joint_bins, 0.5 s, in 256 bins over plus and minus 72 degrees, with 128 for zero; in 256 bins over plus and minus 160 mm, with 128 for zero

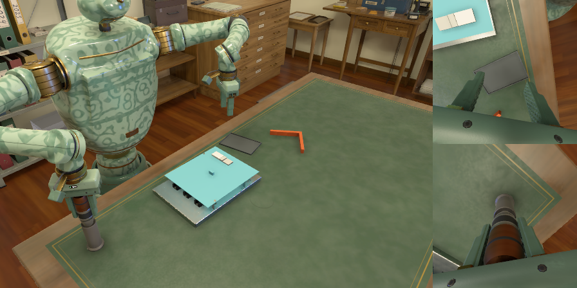R joints 111 72 -105 113 -121 100 49, 455 -367 135, 0 -1 -100, -64 -77 1, 38. L joints 115 59 -101 124 -117 105 -89, 428 249 180, 0 0 -100, -87 50 0, 60. Torso joints 248. Base. Camera 1128 -602 775, -55 62 -57, 75 66 -1

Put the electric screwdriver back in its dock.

128 128 128 127 128 128 128 148 128 128 128 128 128 128 128 138 128 128 128 128
